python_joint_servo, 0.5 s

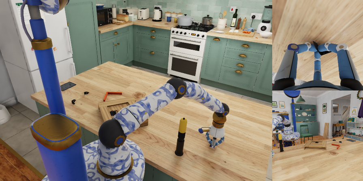R joints 18 66 -20 65 23 53 -51, 579 -287 14, 0 0 -100, 99 17 0, 1, tips 0 -8 132, 8 5 132, -7 4 132. Torso joints 530. Base. Camera -381 -432 868, 71 51 -49, 58 -81 0
arm.servo_j([0.319, 1.156, -0.355, 1.129, 0.406, 0.923, -0.890])
arm.gripper.move(0.001)
arm.move_thumb(0.000, -0.008, 0.132)
arm.move_index(0.008, 0.005, 0.132)
arm.move_middle(-0.007, 0.004, 0.132)
torso.move(0.530)
base.move(0.000, 0.000, 0.000)

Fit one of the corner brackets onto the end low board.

arm.servo_j([0.190, 0.968, -0.440, 1.312, 0.435, 0.959, -0.710])
arm.gripper.move(0.000)
arm.move_thumb(0.000, -0.003, 0.129)
arm.move_index(0.001, 0.000, 0.127)
arm.move_middle(0.000, 0.001, 0.128)
torso.move(0.528)
